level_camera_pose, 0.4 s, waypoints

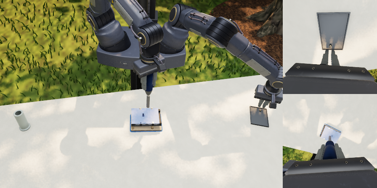R 31 680 758, 0 100 1, -85 0 -53, 32. L 575 887 851, 9 96 25, -94 0 34, 9. Base. Camera 920, 0 69 72, 100 0 0
R508670440500600501415500447032 L644722463509596525406500534009 B500500500

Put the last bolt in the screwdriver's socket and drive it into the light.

R508670440500600501415500447000 L643724461508597524406500533009
